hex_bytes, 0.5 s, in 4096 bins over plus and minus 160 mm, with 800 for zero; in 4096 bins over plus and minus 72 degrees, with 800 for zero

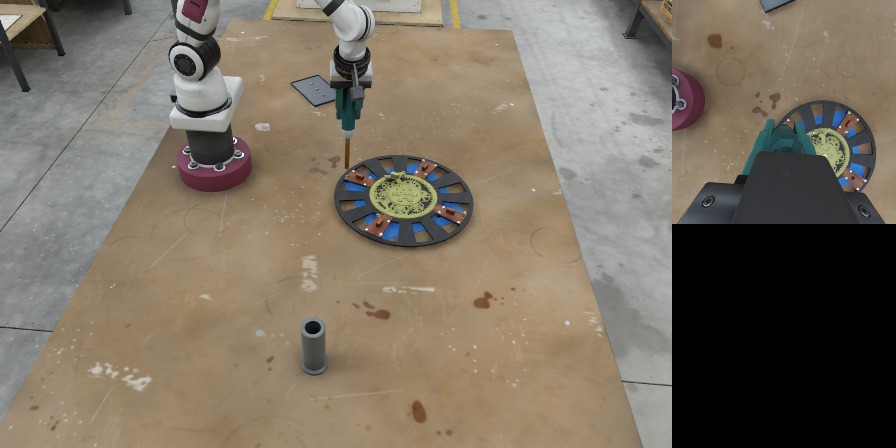R 28 632 1008, -2 95 32, 100 1 2, 28. Camera 1563, 0 69 72, 100 0 0

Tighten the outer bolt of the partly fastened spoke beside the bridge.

9818DF91A8B466E841FFF
